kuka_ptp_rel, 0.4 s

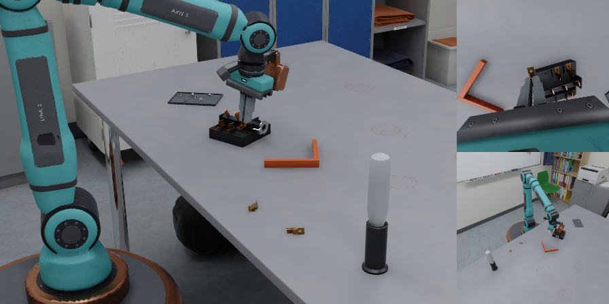R joints 47 -9 121 8 74 -39, 393 -318 92, 3 16 -99, 19 97 17, 4. Base. Camera -1161 -1178 764, 79 47 -40, 49 -87 -3

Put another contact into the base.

PTP_REL {A1 -3.48, A2 1.38, A3 1.16, A4 1.15, A5 -2.32, A6 1.99}
GRIP(5.6)
